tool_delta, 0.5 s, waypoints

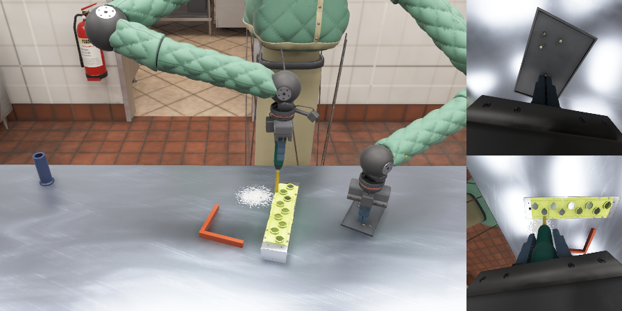R 135 686 1027, 0 100 -1, -2 -1 -100, 34. L 384 862 938, -1 100 0, 93 1 -37, 2. Base. Camera 877, 0 56 83, 100 0 0

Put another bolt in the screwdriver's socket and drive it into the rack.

R503492499493499500466 L498495483503499490499 B500500500
